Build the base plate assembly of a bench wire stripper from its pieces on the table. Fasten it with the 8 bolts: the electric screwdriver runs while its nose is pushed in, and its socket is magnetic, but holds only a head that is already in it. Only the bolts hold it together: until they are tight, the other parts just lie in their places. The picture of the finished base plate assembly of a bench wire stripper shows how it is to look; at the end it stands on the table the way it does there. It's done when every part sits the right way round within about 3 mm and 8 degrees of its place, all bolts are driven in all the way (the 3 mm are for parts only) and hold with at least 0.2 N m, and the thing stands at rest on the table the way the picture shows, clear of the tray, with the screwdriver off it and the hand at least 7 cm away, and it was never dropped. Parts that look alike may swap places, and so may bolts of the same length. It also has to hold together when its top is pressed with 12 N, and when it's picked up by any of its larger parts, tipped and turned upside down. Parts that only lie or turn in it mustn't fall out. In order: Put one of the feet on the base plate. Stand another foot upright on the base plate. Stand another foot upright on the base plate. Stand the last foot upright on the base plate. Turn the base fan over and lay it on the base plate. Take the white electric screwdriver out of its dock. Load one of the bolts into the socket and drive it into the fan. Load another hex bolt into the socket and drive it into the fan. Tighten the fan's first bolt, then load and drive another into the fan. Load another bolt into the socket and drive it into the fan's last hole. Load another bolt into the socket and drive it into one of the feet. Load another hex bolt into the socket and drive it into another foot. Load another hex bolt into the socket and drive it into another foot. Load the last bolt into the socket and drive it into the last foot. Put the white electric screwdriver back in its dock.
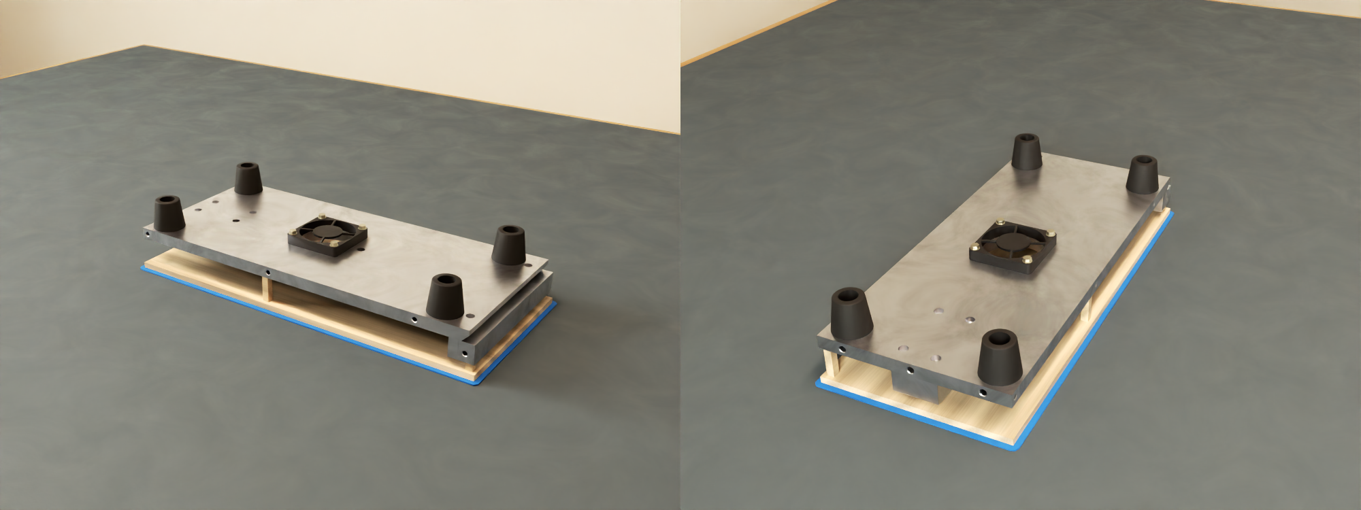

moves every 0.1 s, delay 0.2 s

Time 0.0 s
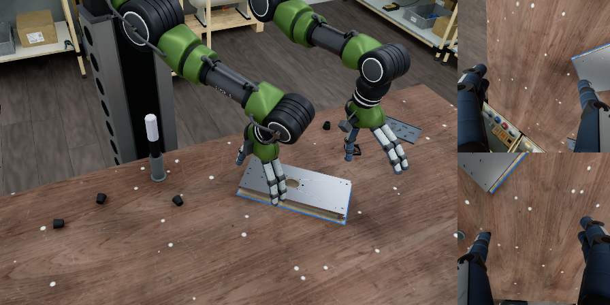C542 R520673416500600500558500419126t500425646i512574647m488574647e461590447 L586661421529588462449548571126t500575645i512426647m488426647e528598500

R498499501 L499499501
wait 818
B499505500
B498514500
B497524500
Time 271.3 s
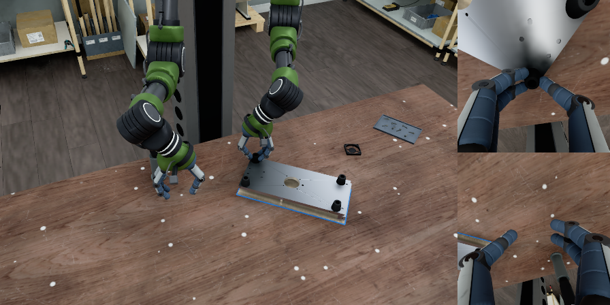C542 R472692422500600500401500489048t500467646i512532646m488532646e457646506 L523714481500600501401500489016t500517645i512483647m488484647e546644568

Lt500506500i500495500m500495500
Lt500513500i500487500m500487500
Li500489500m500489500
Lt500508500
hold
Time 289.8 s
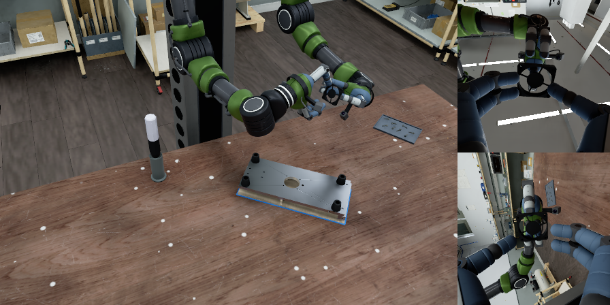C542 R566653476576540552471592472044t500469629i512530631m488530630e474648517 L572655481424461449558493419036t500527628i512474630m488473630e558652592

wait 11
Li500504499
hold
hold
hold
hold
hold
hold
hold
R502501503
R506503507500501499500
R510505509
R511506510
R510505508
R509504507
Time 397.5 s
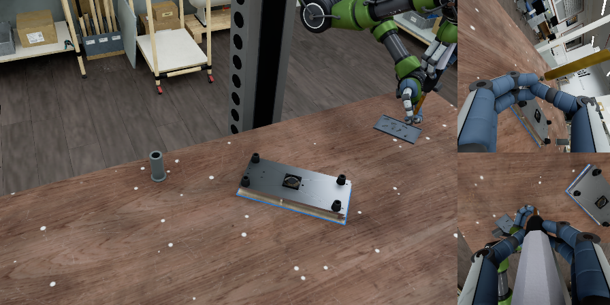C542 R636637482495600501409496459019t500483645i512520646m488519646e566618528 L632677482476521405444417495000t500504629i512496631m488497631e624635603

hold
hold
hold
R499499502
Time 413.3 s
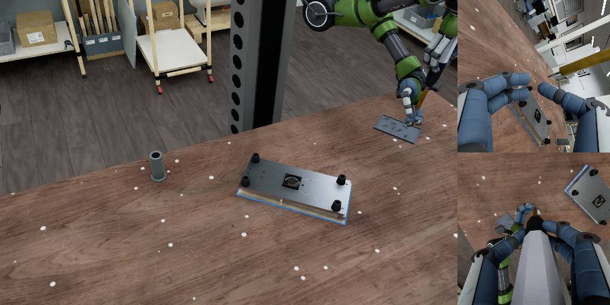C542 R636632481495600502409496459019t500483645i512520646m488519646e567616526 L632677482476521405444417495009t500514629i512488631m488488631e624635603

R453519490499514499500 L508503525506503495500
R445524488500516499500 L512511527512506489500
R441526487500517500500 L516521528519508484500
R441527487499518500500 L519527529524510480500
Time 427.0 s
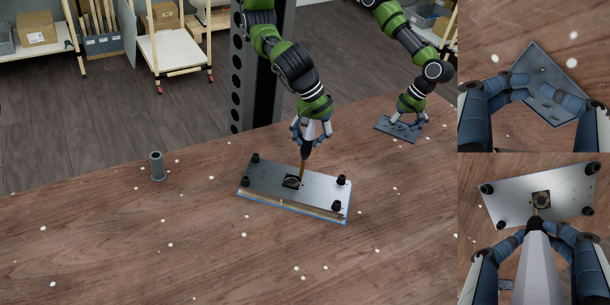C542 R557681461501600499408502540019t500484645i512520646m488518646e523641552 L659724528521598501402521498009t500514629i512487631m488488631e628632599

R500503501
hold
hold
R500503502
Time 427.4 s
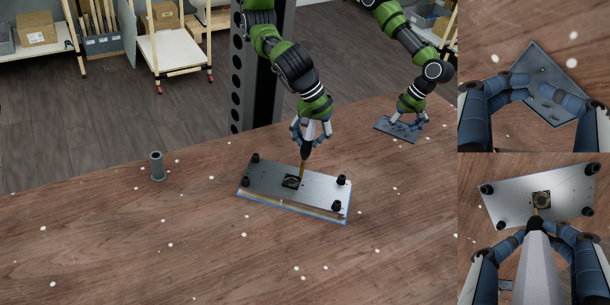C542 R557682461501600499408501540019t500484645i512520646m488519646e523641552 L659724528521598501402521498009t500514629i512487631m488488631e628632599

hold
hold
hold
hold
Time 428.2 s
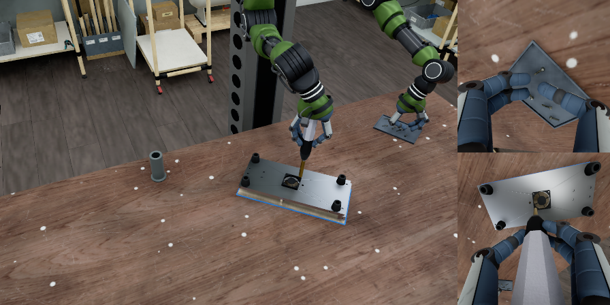C542 R557682461501600499408501540019t500484645i512520646m488519646e523641552 L659724528521598501402521498009t500514629i512487631m488488631e628632599

hold
hold
hold
hold
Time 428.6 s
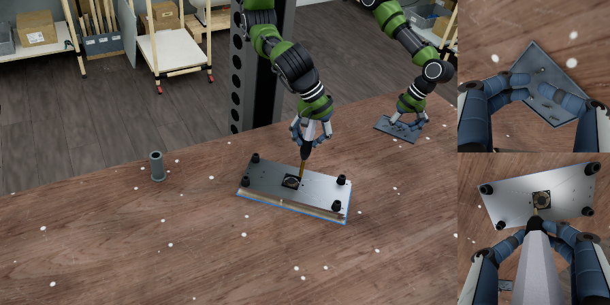C542 R557682461501600499408501540019t500484645i512520646m488519646e523641552 L659724528521598501402521498009t500514629i512487631m488488631e628632599

hold
hold
hold
hold
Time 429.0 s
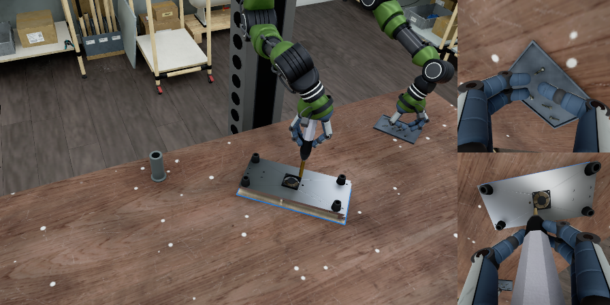C542 R557682461501600499408501540019t500484645i512520646m488519646e523641552 L659724528521598501402521498009t500514629i512487631m488488631e628632599

hold
hold
hold
hold
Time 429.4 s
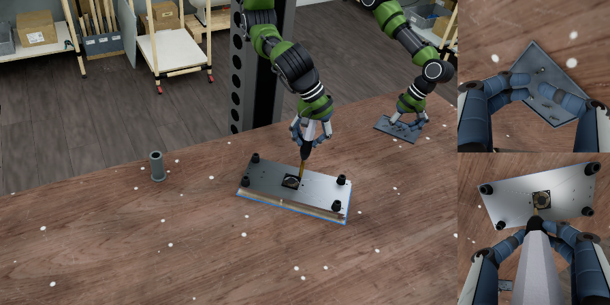C542 R557682461501600499408501540019t500484645i512520646m488519646e523641552 L659724528521598501402521498009t500514629i512487631m488488631e628632599

hold
hold
hold
hold
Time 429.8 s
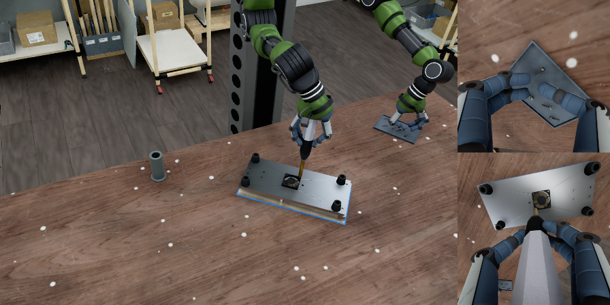C542 R557682461501600499408501540019t500484645i512520646m488519646e523641552 L659724528521598501402521498009t500514629i512487631m488488631e628632599

hold
hold
hold
hold
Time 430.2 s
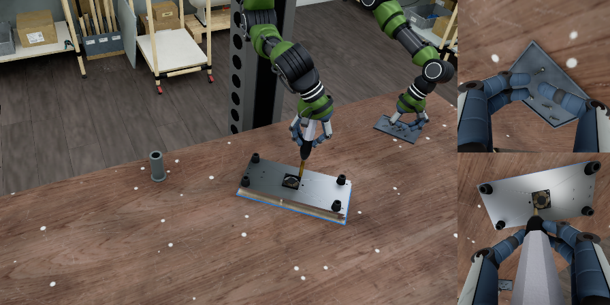C542 R557682461501600499408501540019t500484645i512520646m488519646e523641552 L659724528521598501402521498009t500514629i512487631m488488631e628632599

hold
hold
hold
hold
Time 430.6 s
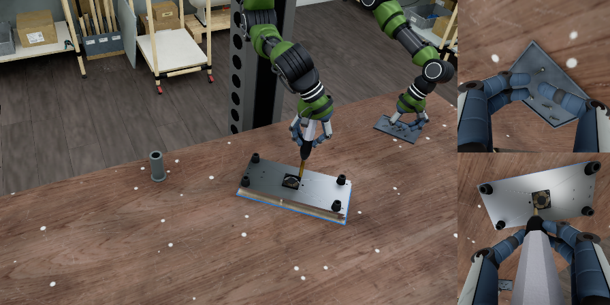C542 R557682461501600499408501540019t500484645i512520646m488519646e523641552 L659723528521598501402521498009t500514629i512487631m488488631e628632599

hold
R499501501
R499499501
R499497501
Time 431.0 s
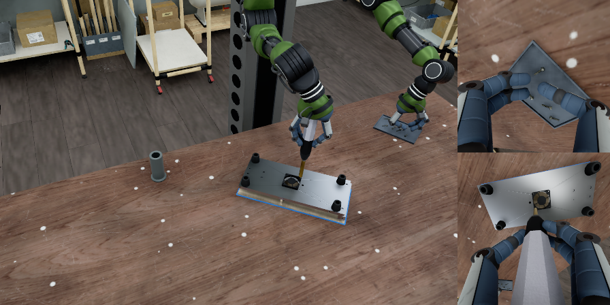C542 R557682461501600499408501540019t500484645i512520646m488518646e523641552 L659724528521598501402521498009t500514629i512487631m488488631e628633599

R500495501
R500494501
R500493502
R500491502
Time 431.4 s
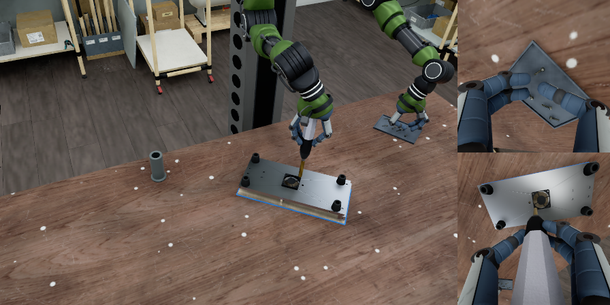C542 R557681461501600500408501540019t500483645i512520646m488518646e523641552 L659724528521598501402521498009t500514629i512487631m488488631e628633599

R500490502
R500490501
R500490500
R500491500
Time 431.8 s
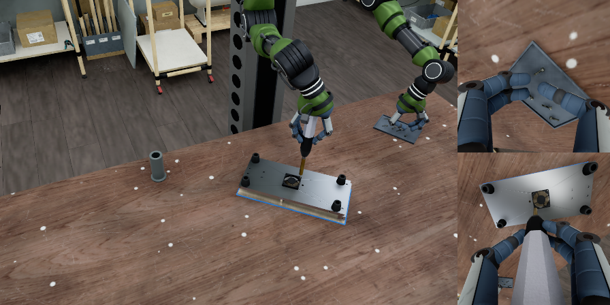C542 R557678461501600499408501540019t500483645i512520646m488518646e523641552 L659723528521598501402521498009t500514629i512487631m488488631e628633599

hold
hold
hold
hold
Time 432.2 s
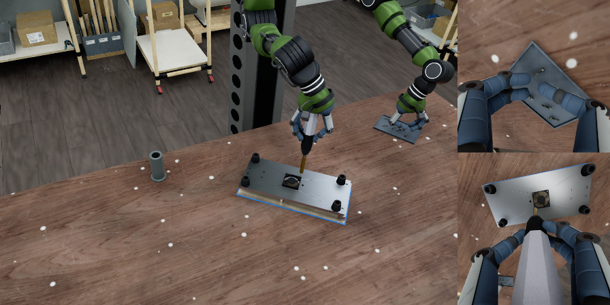C542 R557677461501600499408501540019t500483645i512520646m488518646e524641551 L659724528521598501402521498009t500514629i512487631m488488631e628633599

hold
hold
hold
hold
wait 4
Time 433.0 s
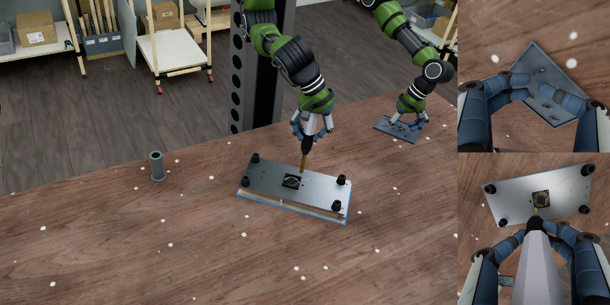C542 R557676461501600499408501540019t500483645i512520646m488518646e524641551 L659724528521598501402521498009t500514629i512487631m488488631e628633599

hold
hold
hold
hold
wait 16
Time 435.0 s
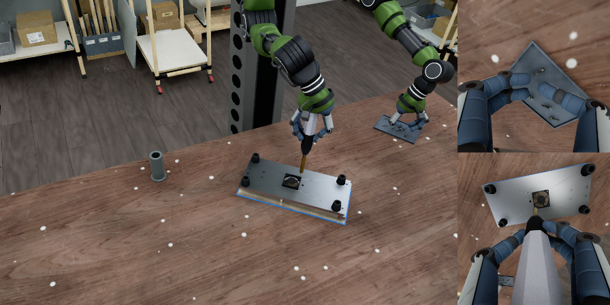C542 R557677461501600499408501540019t500483645i512520646m488518646e524641551 L659724528521598501402521498009t500514629i512487631m488488631e628633599

hold
hold
hold
hold
hold
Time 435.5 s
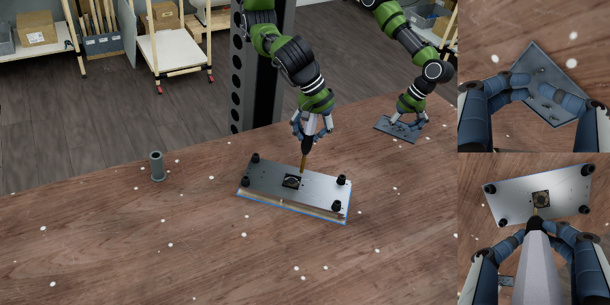C542 R557677461501600499408501540019t500483645i512520646m488518646e524641551 L659724528521598501402521498009t500514629i512487631m488488631e628633599

hold
hold
hold
hold
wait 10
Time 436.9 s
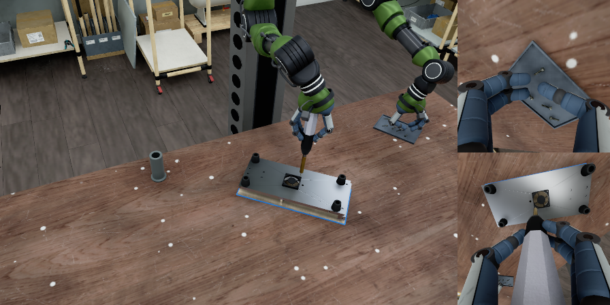C542 R557677461501600499408501540019t500483645i512520646m488518646e524641551 L659724528521598501402521498009t500514629i512487631m488488631e628633599

R499500502
R499502503
R499503503
hold
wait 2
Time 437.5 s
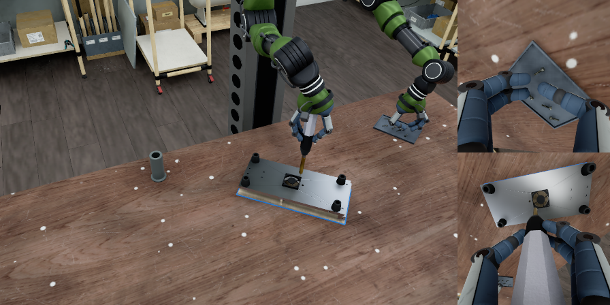C542 R557678461501600499408501540019t500483645i512520646m488518646e523641552 L659724528521598501402521498009t500514629i512487631m488488631e628633599

hold
hold
hold
hold
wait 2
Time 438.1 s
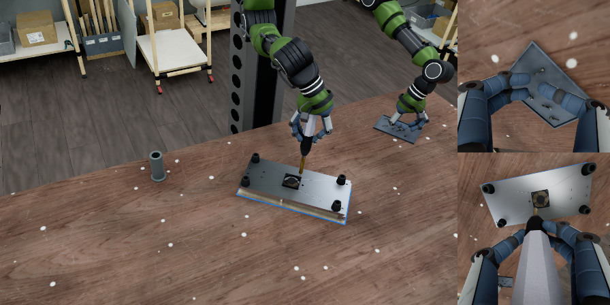C542 R557678461501600499408501540019t500483645i512520646m488518646e523641552 L659724528521598501402521498009t500514629i512487631m488488631e628633599

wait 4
R501497501
hold
R501497500
hold
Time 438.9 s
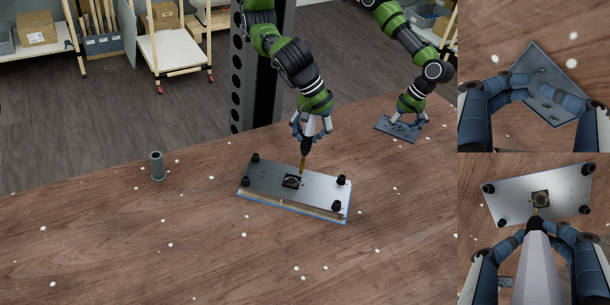C542 R557678461501600499408501540019t500483645i512520646m488518646e523641552 L659724528521598501402521498009t500514629i512487631m488488631e628633599

hold
hold
hold
hold
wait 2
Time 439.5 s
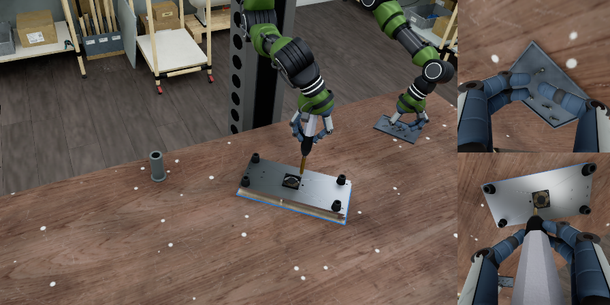C542 R557678461501600499408501540019t500483645i512520646m488518646e523641551 L659724528521598501402521498009t500514629i512487631m488488631e628633599

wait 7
R499498502
hold
hold
hold
hold
hold
hold
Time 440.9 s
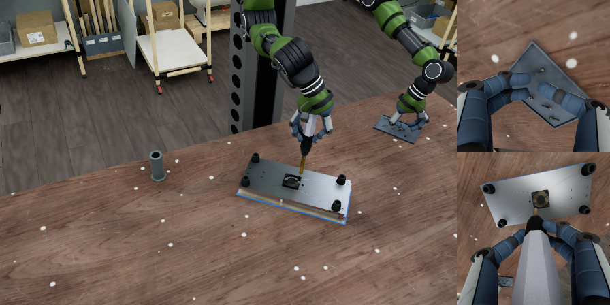C542 R557678461501600499408501540019t500483645i512520646m488518646e523641552 L659724528521598501402521498009t500514629i512487631m488488631e628633599

hold
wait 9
R500499501
R500500501
R500501502
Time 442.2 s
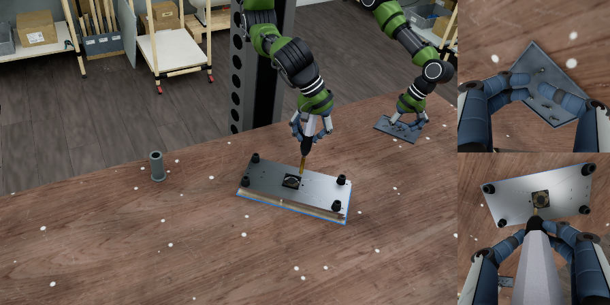C542 R557678461501600499408501540019t500483645i512520646m488518646e523641552 L659724528521598501402521498009t500514629i512487631m488488631e628633599

R500502502
R500502502
R501502501
R501502500
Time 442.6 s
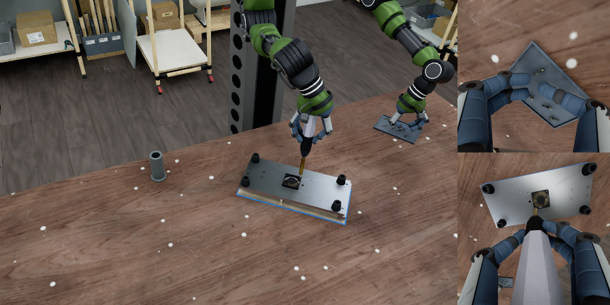C542 R557679461501600499408501540019t500483645i512520646m488518646e523641552 L659724528521598501402521498009t500514629i512487631m488488631e628633599

R501502500
R501503500
R500502501
hold
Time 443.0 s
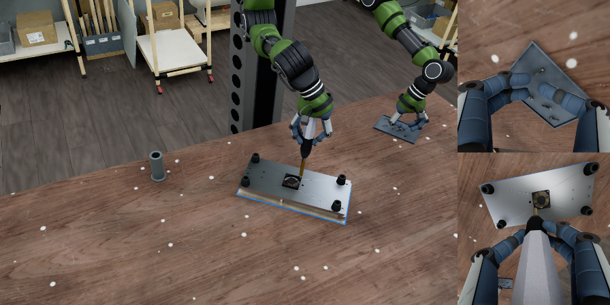C542 R557680461501600499408501540019t500483645i512520646m488518646e523641552 L659724528521598501402521498009t500514629i512487631m488488631e628633599

hold
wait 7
R500496501
R500494501
R500494501
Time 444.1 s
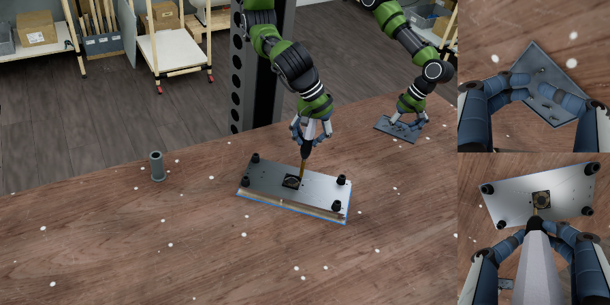C542 R557681461501600499408502540019t500483645i512520646m488518646e523641552 L659724528521598501402521498009t500514629i512487631m488488631e628633599

hold
hold
R500498502
R500501502
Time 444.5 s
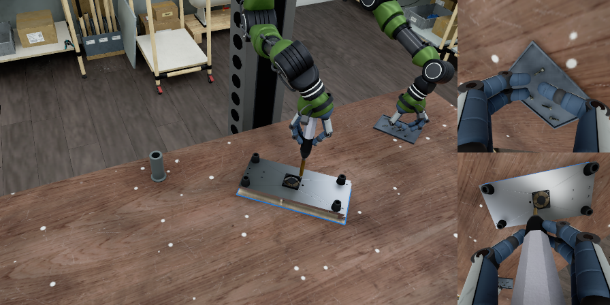C542 R557680461501600499408501540019t500483645i512520646m488518646e523641552 L659724528521598501402521498009t500514629i512487631m488488631e628633599

R500503502
hold
hold
hold
hold
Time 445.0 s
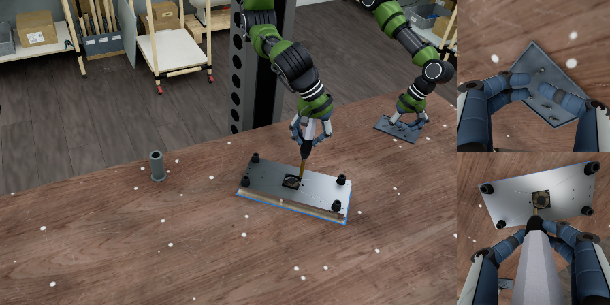C542 R557681461501600499408502540019t500483645i512520646m488518646e523641552 L659724528521598501402521498009t500514629i512487631m488488631e628633599

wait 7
R500499501
R500501501
R500502501
R500503501
R500503501
R500503501
hold
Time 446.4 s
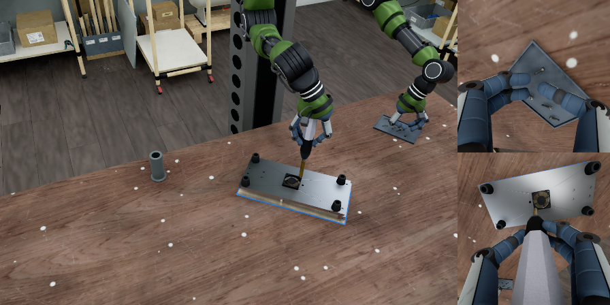C542 R557681461501600499408502540019t500484645i512520646m488518646e523641552 L659724528521598501402521498009t500514629i512487631m488488631e628633599

hold
R499503501
hold
hold
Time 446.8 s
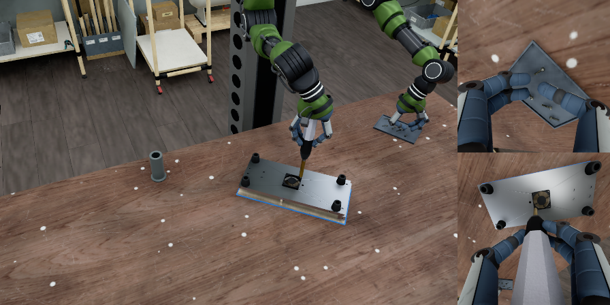C542 R557681461501600499408501540019t500484645i512520646m488518646e523641552 L659724528521598501402521498009t500514629i512487631m488488631e628632599

hold
hold
hold
R500502502
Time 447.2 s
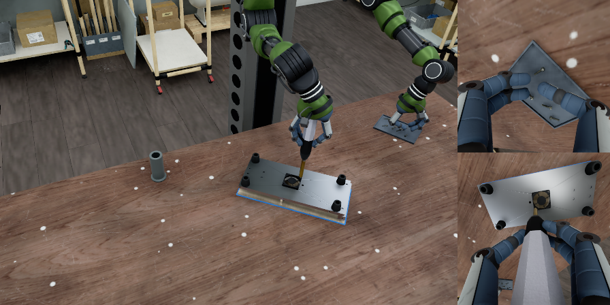C542 R557682461501600499408501540019t500484645i512520646m488518646e523641552 L659724528521598501402521498009t500514629i512487631m488488631e628632599

hold
hold
hold
hold
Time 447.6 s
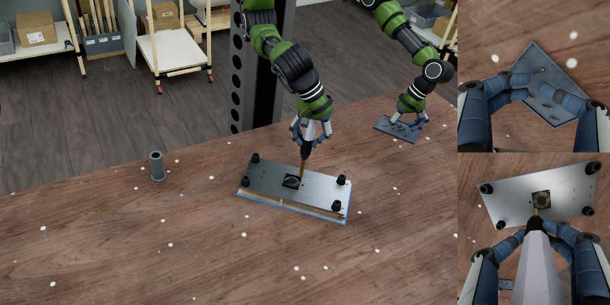C542 R557682461501600499408501540019t500484645i512520646m488518646e523641552 L659724528521598501402521498009t500514629i512487631m488488631e628633599

hold
hold
hold
hold
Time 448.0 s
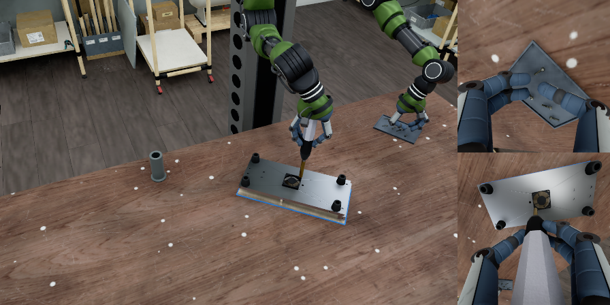C542 R557682461501600499408501540019t500484645i512520646m488518646e523641552 L659724528521598501402521498009t500514629i512487631m488488631e628633599

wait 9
Lt500497500i500503500m500503500
L500502501500501500500t500499499i500501499m500501499
L500506501500503500500t500497498i500503498m500503498
L500509501t500495497i500504498m500505498
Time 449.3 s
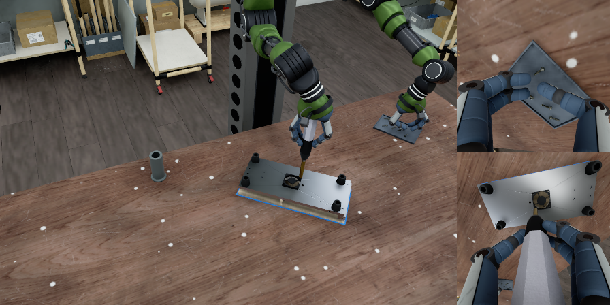C542 R557682461501600499408501540019t500484645i512520646m488518646e523641552 L659724528521598501402521498006t500512629i512489630m488489630e628632599

R500502501 L500510501t500495498i500504499
L500509500m500503499
L500507500t500502503i500498502m500497502
L500506500
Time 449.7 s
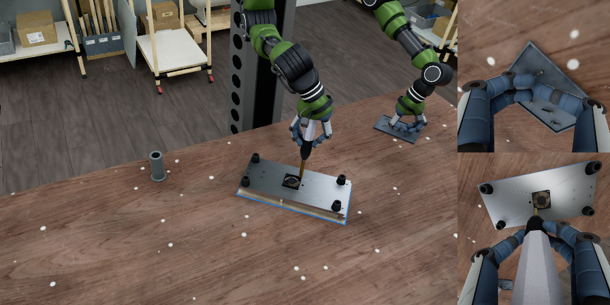C542 R557682461501600499408501540019t500484645i512520646m488518646e523641552 L659727528521598500402521501000t500507626i512493629m488494628e629631597

L501505501t500500503i500501502m500501502
R499502501500501500500 L500505501t500496501i500504501m500504501
L500504501i500505500m500505500
L500504501t500499500i500502499m500501499
